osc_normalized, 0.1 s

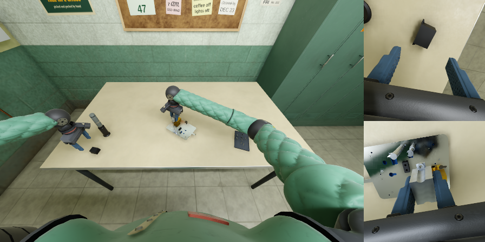R 727 47 107, 0 0 -100, 55 84 0, 27. L 530 567 110, 0 0 -100, -100 0 0, 70. Base. Head -1 47. Camera 141 5 724, 67 -1 -74, -1 -100 0

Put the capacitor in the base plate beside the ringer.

[0.012, 0.038, -0.065, 0.003, 0.003, -0.025, 0.69, 0.000, 0.000, 0.000, 0.000, 0.000, 0.000, -0.27, 0.000, 0.000, 0.000, 0.000, 0.000]
